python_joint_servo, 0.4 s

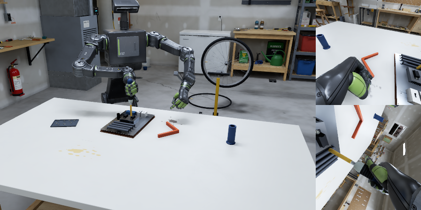R joints 65 33 -84 100 -8 -79 7, 623 -190 967, 61 -75 -26, 76 64 -7, 0, tips 65 97 77, 21 31 75, 5 28 63, -11 28 59, -27 38 70. L joints 75 30 -95 58 119 -31 13, 638 96 857, -17 -61 -77, -98 15 10, 0, tips 21 -44 80, 17 -47 124, 6 -44 74, -10 -40 66, -22 -38 60. Torso joints 423. Base. Camera 2036 -600 1476, -86 37 -36, 39 92 0
right.servo_j([1.139, 0.573, -1.460, 1.748, -0.134, -1.378, 0.121])
right.gripper.move(0.000)
right.move_thumb(0.065, 0.097, 0.077)
right.move_index(0.021, 0.031, 0.075)
right.move_middle(0.005, 0.028, 0.063)
right.move_ring(-0.011, 0.028, 0.059)
right.move_little(-0.027, 0.038, 0.070)
left.servo_j([1.302, 0.525, -1.666, 1.012, 2.071, -0.537, 0.233])
left.gripper.move(0.000)
left.move_thumb(0.021, -0.044, 0.080)
left.move_index(0.017, -0.047, 0.124)
left.move_middle(0.006, -0.044, 0.074)
left.move_ring(-0.010, -0.040, 0.066)
left.move_little(-0.022, -0.038, 0.060)
torso.move(0.423)
base.move(0.000, 0.000, 0.000)

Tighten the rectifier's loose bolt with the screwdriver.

right.servo_j([1.130, 0.572, -1.461, 1.744, -0.140, -1.374, 0.128])
right.move_thumb(0.064, 0.096, 0.080)
right.move_index(0.021, 0.031, 0.070)
right.move_middle(0.005, 0.031, 0.059)
right.move_ring(-0.011, 0.030, 0.055)
right.move_little(-0.027, 0.039, 0.068)
left.move_thumb(0.022, -0.044, 0.080)
left.move_middle(0.006, -0.043, 0.075)
left.move_ring(-0.010, -0.040, 0.065)
